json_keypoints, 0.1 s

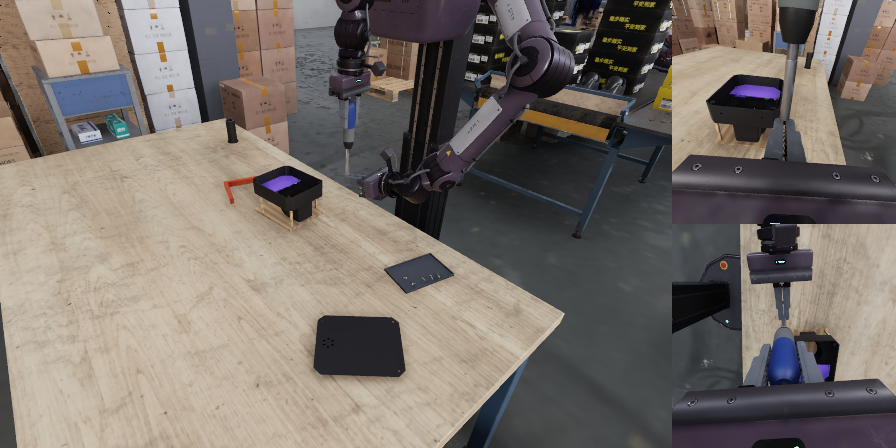R 323 56 1070, 0 -1 -100, 98 20 0, 30. L 322 66 907, 16 -96 -22, -99 -17 0, 2. Base. Camera 962 785 1394, -53 -64 -55, -78 63 1
{"right": {"points": [323.0, 56.7, 1190.0, 298.7, 50.9, 1070.0, 347.8, 60.8, 1070.0]}, "left": {"points": [301.8, 181.5, 933.7, 310.9, 64.4, 907.2, 332.3, 68.0, 907.1]}, "base": [0.0, 0.0, 0.000]}

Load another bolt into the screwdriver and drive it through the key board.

{"right": {"points": [323.2, 56.7, 1189.7, 313.2, 54.1, 1069.7, 332.8, 58.0, 1069.6]}, "left": {"points": [301.6, 181.3, 933.9, 307.3, 63.5, 907.6, 335.5, 68.3, 907.6]}}
